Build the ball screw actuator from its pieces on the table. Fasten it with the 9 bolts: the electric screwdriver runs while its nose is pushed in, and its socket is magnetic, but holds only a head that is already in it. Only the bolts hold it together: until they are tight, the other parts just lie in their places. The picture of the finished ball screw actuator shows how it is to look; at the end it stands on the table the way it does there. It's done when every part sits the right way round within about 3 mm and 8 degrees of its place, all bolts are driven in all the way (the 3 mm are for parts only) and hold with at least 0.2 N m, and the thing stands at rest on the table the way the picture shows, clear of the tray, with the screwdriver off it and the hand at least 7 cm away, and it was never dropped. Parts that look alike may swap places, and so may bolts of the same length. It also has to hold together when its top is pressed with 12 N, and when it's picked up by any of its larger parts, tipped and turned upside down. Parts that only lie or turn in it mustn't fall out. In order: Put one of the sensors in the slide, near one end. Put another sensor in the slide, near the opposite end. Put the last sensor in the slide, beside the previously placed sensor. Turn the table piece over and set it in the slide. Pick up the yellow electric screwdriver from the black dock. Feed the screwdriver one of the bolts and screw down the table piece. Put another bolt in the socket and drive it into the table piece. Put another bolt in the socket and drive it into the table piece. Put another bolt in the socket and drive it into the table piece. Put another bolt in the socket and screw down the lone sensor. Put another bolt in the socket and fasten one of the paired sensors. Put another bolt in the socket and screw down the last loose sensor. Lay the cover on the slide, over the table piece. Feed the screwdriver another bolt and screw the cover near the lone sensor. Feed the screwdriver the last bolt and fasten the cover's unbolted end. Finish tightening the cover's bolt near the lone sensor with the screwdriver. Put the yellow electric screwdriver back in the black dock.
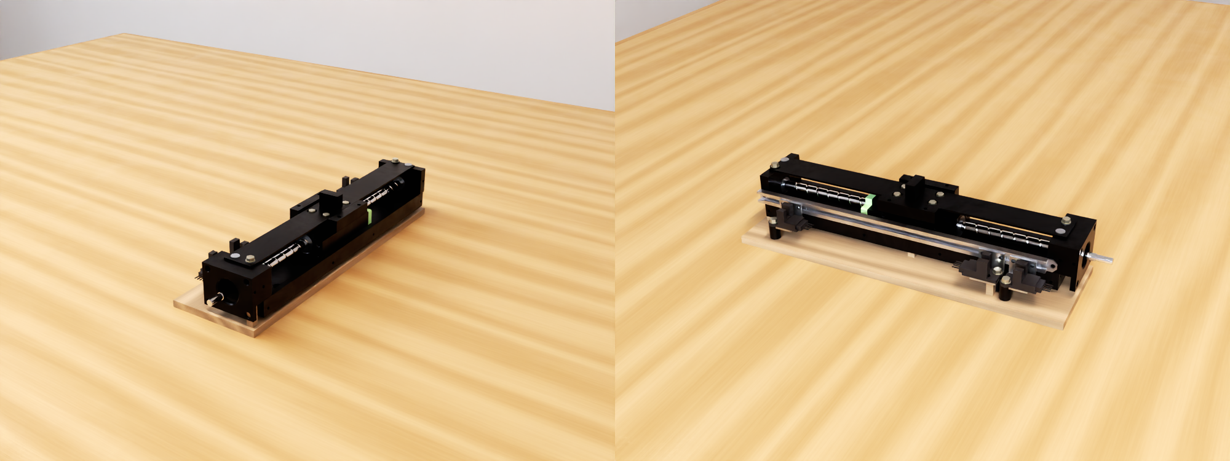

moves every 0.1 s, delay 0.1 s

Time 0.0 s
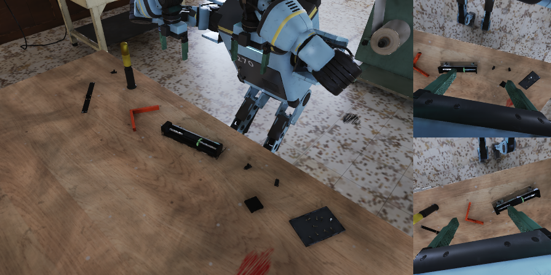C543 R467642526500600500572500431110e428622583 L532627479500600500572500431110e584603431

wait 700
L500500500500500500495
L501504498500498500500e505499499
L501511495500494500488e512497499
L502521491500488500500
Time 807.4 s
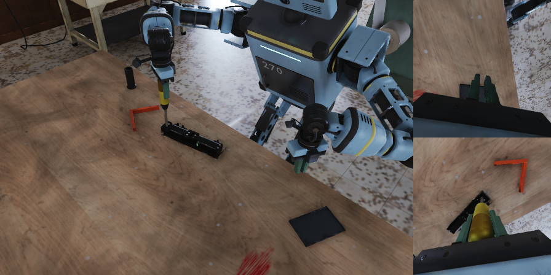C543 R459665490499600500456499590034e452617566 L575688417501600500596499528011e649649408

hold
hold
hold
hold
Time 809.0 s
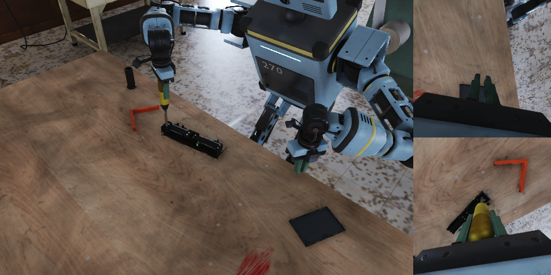C543 R459665490499600500456499590035e452618566 L575688417501600500596499528011e649649408

R500504500
hold
hold
hold
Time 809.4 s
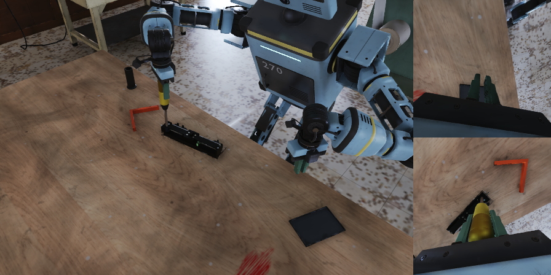C543 R459665490499600500456499590035e452618567 L575688417501600500596499528011e649649408

hold
hold
R499503500
hold
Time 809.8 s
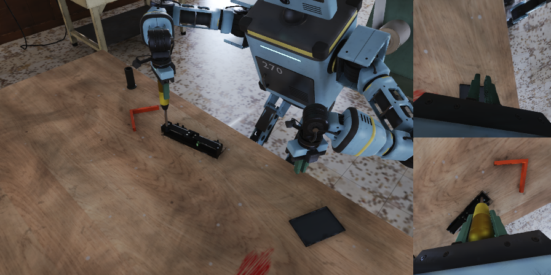C543 R459665490499600500456499590035e452618567 L575688417501600500596499528011e649649408

R499504500
hold
hold
R500503500
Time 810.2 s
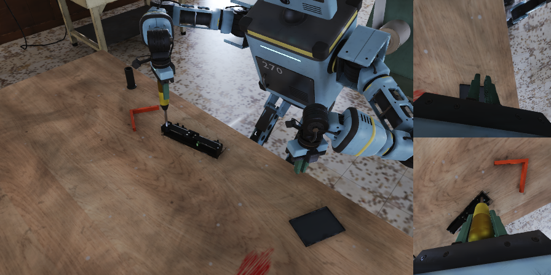C543 R459665490500600500456500590035e452618567 L575688417501600500596499528011e649649408

hold
hold
hold
R500503500
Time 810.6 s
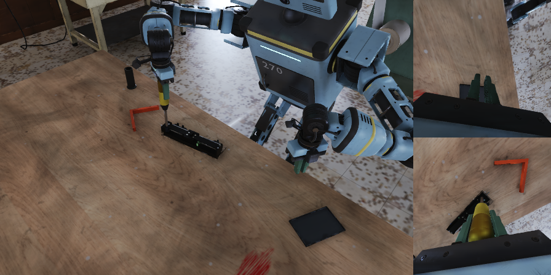C543 R459665490499600500456500590035e452618567 L575688417501600500596499528011e649649408

hold
hold
R500504500
hold
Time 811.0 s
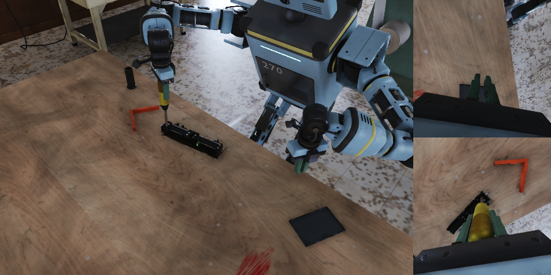C543 R459665490499600500456500590035e452618567 L575688417501600500596499528011e649649408

hold
R501503501
hold
R500504500
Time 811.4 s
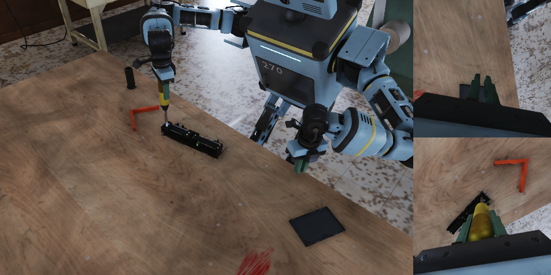C543 R459666490499600500456500590035e452618567 L575688417501600500596499528011e649649408

hold
hold
hold
R500504500
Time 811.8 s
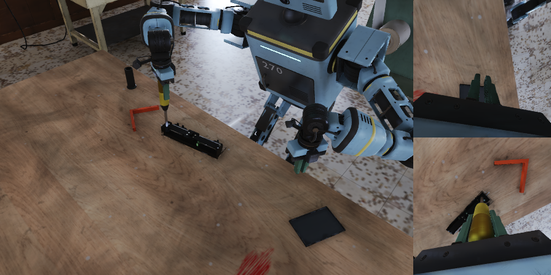C543 R459666490499600500455500590035e452618567 L575688417501600500596499528011e649649408

R500503500
hold
hold
hold
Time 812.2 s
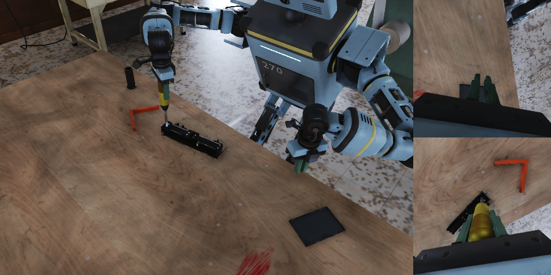C543 R459666490499600500456500590035e452618567 L575688417501600500596499528011e649649408

hold
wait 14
R500501500
R500498500
R500494500
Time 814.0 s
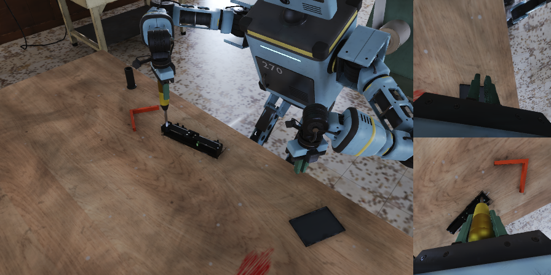C543 R459665490499600500456500590035e452618567 L575688417501600500596499528011e649649408

R500490500
R505482498
R513478494
R525484486
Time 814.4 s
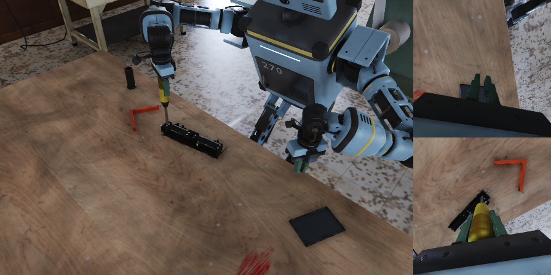C543 R460660490500600500456500590035e452616566 L574688417501600500596499528011e649649408

R536494478e504491475
R543500476
R545502479
R545503480
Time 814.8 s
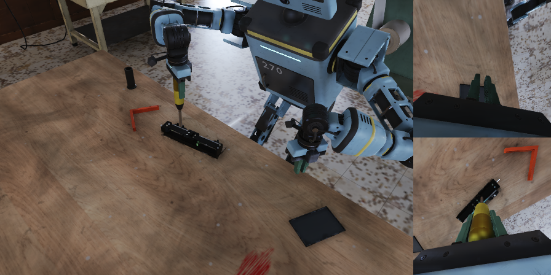C543 R476658481499600500456499590035e454613556 L574688417501600500596499528011e649649408

R543503478
R543502478e512495466
R544501478
R541500478
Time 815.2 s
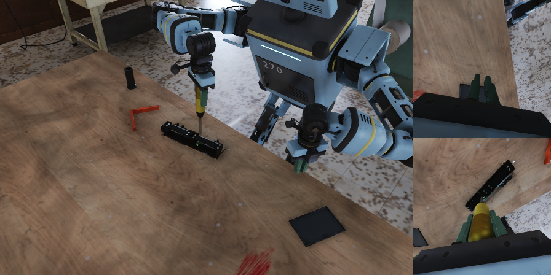C543 R496659472499600500456499590035e458611541 L574687417501600500596499528011e649649408

R537501480
R529499484
R520499490
R510499495
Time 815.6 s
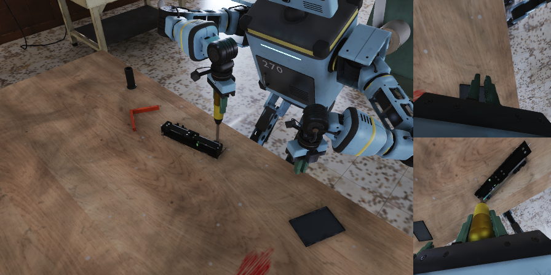C543 R511660463499600500456499590035e465610527 L575688417501600500596499528011e649649408

hold
R500499500
hold
hold
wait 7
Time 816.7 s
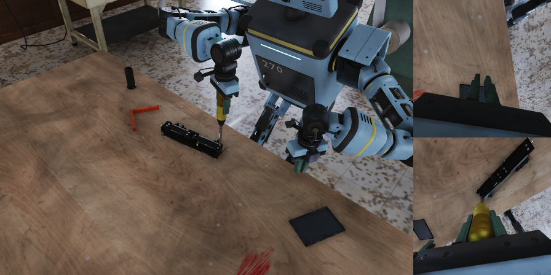C543 R512660463500600500456500590035e467610525 L574688417501600500596499528011e649649408

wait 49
R500500500
R500503499
R499506499
R500507500
R500505500
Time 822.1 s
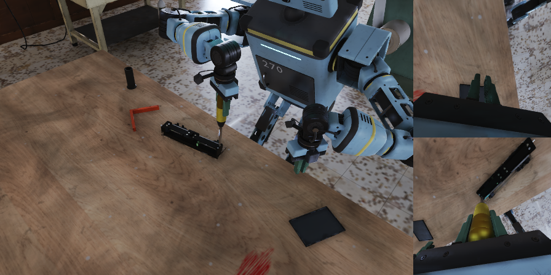C543 R512662462500600500456500590035e467611524 L574688417501600500596499528011e649649408

R500503500
R500502500
R500502500
R500503500
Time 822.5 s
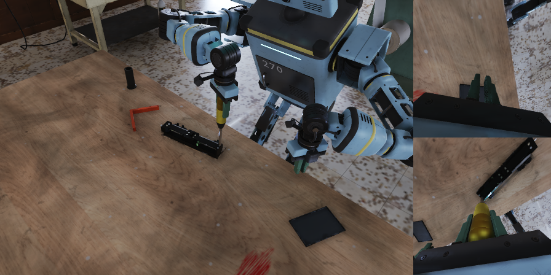C543 R512664462500600500456500590035e467612524 L575688417501600500596499528011e649649408

R500504500
R501505500
R501505500
R500506500
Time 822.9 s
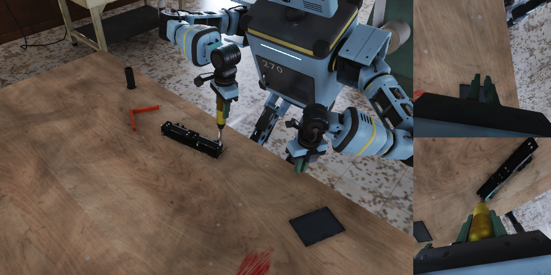C543 R512665462499600500456500590035e467612524 L575688417501600500596499528011e649649408

hold
hold
hold
hold
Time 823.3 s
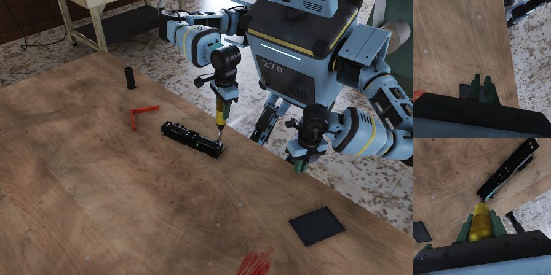C543 R512665462499600500456500590035e467613524 L575688417501600500596499528011e649649408

hold
R500504500
hold
hold
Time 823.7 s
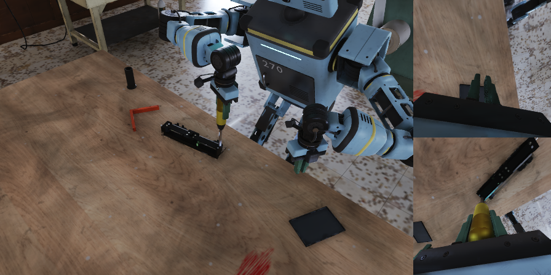C543 R512665462499600500456500590035e467613524 L575688417501600500596499528011e649649408

R500504500
hold
hold
hold
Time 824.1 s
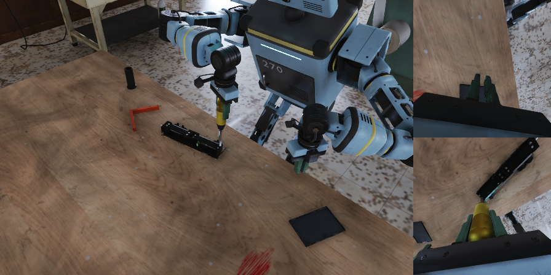C543 R512665462499600500456500590035e467613524 L575688417501600500596499528011e649649408

hold
hold
hold
R499504500
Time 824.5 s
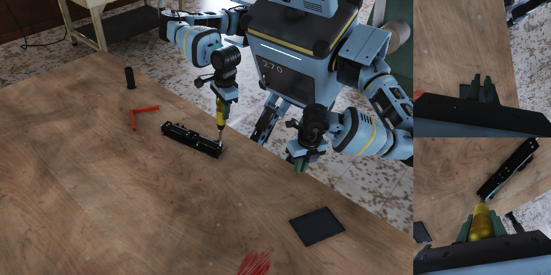C543 R512665462499600500456500590035e467613524 L575688417501600500596499528011e649649408

hold
hold
hold
hold
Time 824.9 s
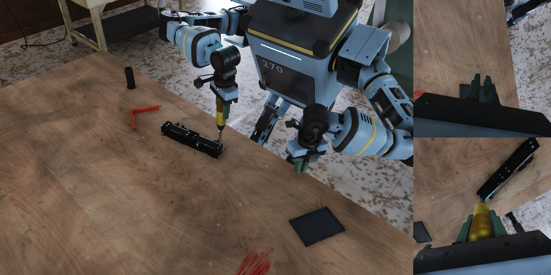C543 R512666462500600500456500590035e466613524 L575688417501600500596499528011e649649408

hold
R500504500
hold
hold
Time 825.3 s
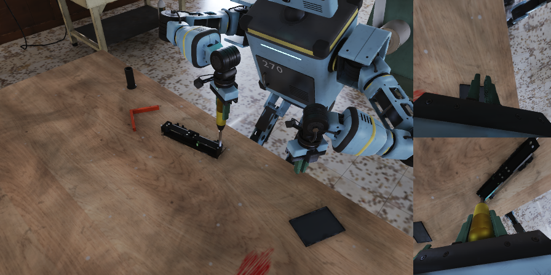C543 R512666462500600500456500590035e466613524 L575688417501600500596499528011e649649408

hold
R500504500
hold
hold
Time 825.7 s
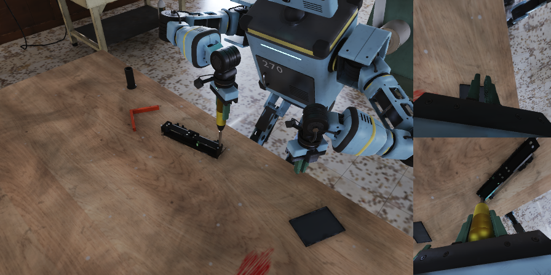C543 R512666462499600500455500590035e467613524 L575688417501600500596499528011e649649408

hold
hold
hold
hold
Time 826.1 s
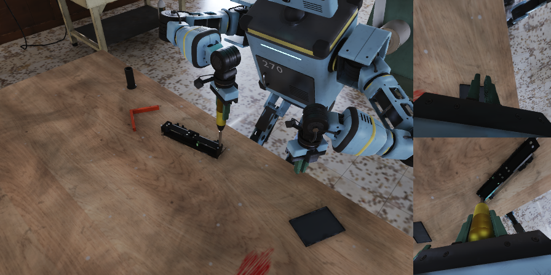C543 R512666462499600500456500590035e467613524 L575688417501600500596499528011e649649408

hold
hold
hold
hold
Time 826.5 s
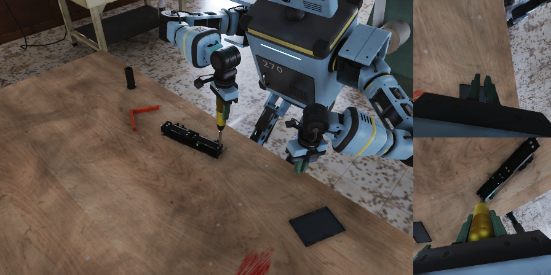C543 R512666462499600500456500590035e467613524 L575688417501600500596499528011e649649408

hold
hold
hold
hold
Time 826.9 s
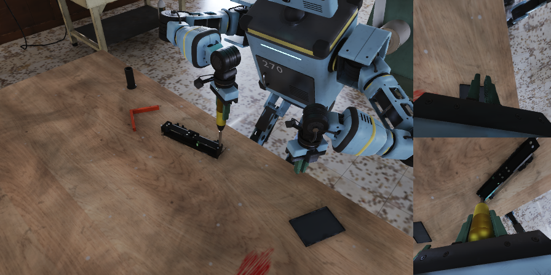C543 R512666462499600500456500590035e467613524 L575688417501600500596499528011e649649408

hold
hold
R500502500
R500498500
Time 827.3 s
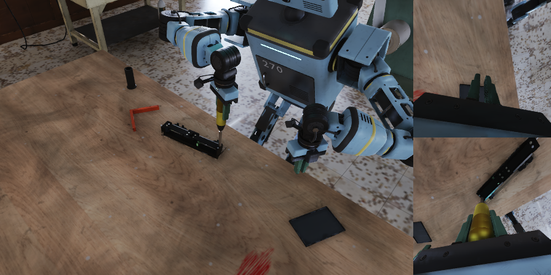C543 R512666462499600500456500590035e467613524 L575688417501600500596499528011e649649408

R499494500
R500491500
R498483504
R493477510
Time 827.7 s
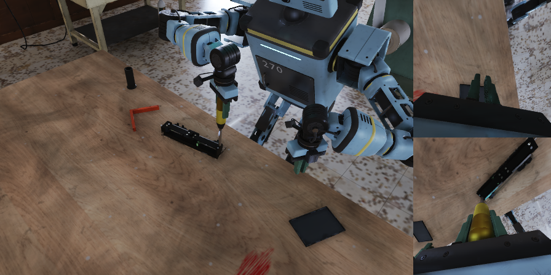C543 R512663462500600500456500590035e467612524 L574688417501600500596499528011e649649408

R484480518
R475487528
R470493535
R469494537
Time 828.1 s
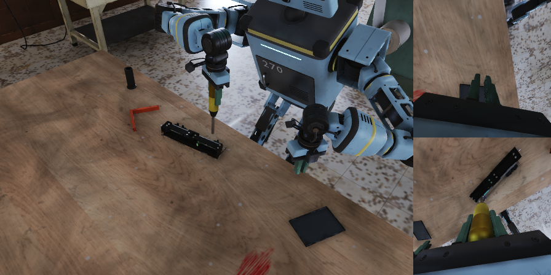C543 R503656472500600500456500590035e462609533 L575688417501600500596499528011e649649408

R468494536
R467494534e487501546
R466495535
R467495537
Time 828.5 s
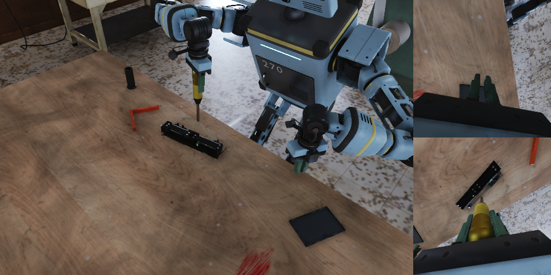C543 R489654488500600500456500590035e455611553 L574688417501600500596499528011e649649408

R468496538
R467496539
R467496537e502505547
R467496535 Le500500500
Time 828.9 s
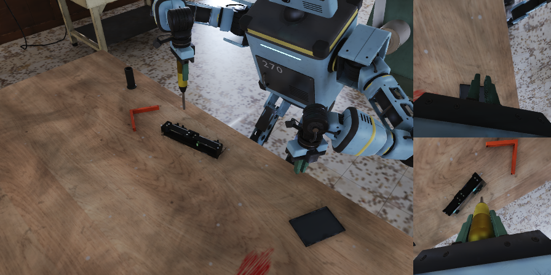C543 R474652505500600500456500590035e452614574 L574688417501600500596499528011e649649408

R467496534
R466495534
R466498535
R467495534
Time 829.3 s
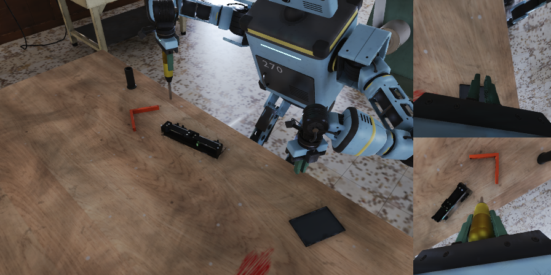C543 R459651520500600500456500590035e455616592 L575688417501600500596499528011e649649408

R468495534
R467496535
R467496537
R469496537
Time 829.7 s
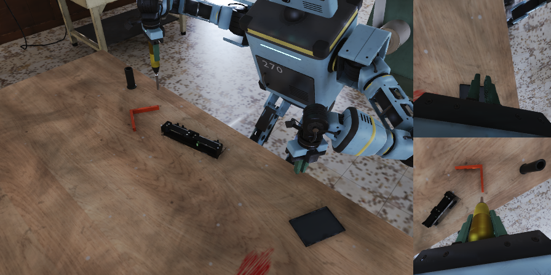C543 R444650536500600500456500590035e459620605 L574688417501600500596499528011e649649408

R470496536
R468495536
R466494537
R466494538
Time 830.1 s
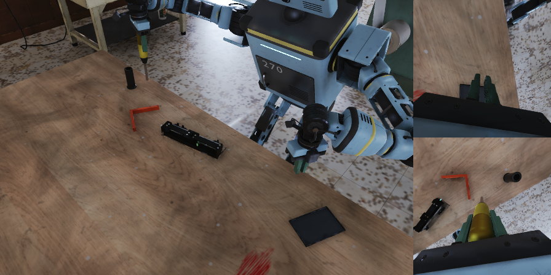C543 R430648552500600500456500590035e464622614 L574688417501600500596499528011e649649408

R467496538
R467497537
R467497536
R468497533
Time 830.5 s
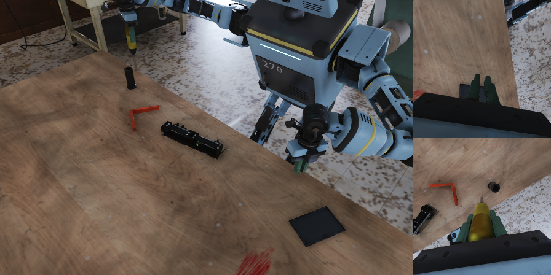C543 R415647569500600500456500590035e466623618 L574688417501600500596499528011e649649408

R473496527
R481496518
R489497509
R496498503
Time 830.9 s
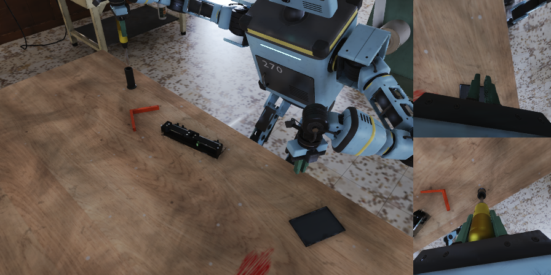C543 R405646580500600500456500590035e465623616 L574688417501600500596499528011e649649408

hold
hold
hold
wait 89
R501504498
